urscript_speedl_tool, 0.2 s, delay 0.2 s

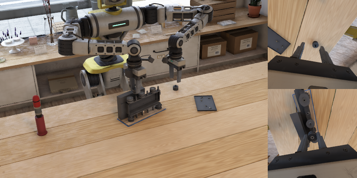R -24 827 1530, 0 100 0, 62 0 -78, 29. L 188 906 1789, 0 100 0, -52 0 85, 52. Base. Camera 1752, -2 47 88, 100 4 0

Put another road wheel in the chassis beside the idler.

speedl(in_tool([0.000, 0.000, 0.000, 0.00, 0.00, 0.00]), a=5) # right
rq_move(211) # right
speedl(in_tool([-0.014, 0.013, 0.056, 0.00, 0.00, 0.03]), a=5) # left
rq_move(134) # left
set_base([0.000, 0.000, 0.00])
